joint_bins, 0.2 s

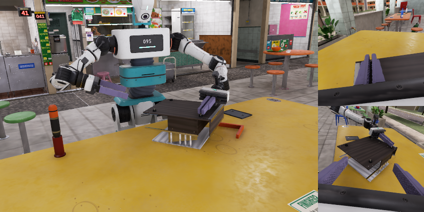R joints 24 54 -10 89 -59 80 -69, 486 -247 239, 20 91 -35, 98 -21 0, 128. L joints 59 32 -72 68 -36 22 -78, 683 30 165, 55 -80 -23, -82 -57 7, 6. Torso joints 355. Base. Camera 1559 -531 500, -88 37 -29, 39 92 -4

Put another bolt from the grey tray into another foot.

128 128 128 128 128 128 128 255 127 128 129 128 128 128 127 0 128 128 128 128
